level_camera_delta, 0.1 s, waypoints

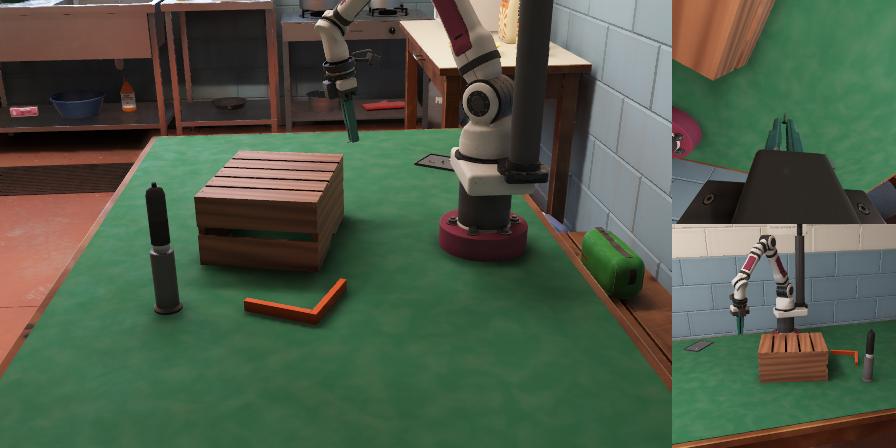R 30 467 1629, 18 98 7, -31 -1 95, 6. Camera 1376, -1 39 92, 100 2 0

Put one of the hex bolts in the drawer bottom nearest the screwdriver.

R440480450506466486494
